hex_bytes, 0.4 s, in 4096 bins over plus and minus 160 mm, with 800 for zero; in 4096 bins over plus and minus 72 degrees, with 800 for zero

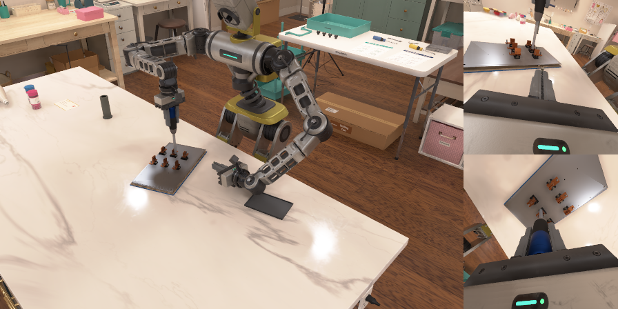R -236 743 1386, 2 100 -2, -71 0 -71, 31. L -62 864 1251, -67 13 73, 73 0 68, 2. Base. Camera 1683, 0 54 84, 100 0 0

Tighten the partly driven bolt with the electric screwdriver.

6F68757DF800800800FFF800800800800800800FFF800800800
